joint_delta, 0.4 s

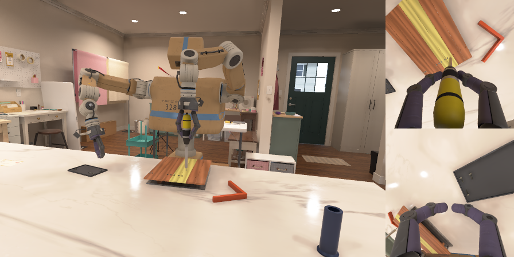R joints 110 46 -125 97 -45 16 -85, 453 -261 72, 13 36 -92, -63 -69 -36, 6, tips 0 -12 130, 0 11 130. L joints 130 -1 -130 75 -61 47 48, 457 126 210, -1 0 -100, 43 90 -1, 25, tips 0 21 145, 0 -20 146. Torso joints 425. Base. Camera 1320 360 378, -96 -24 -16, -24 97 4

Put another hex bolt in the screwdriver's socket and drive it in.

R463403491426393424138500t500500500i500500500 L493501501503503493503485t500477490i500534482 T505
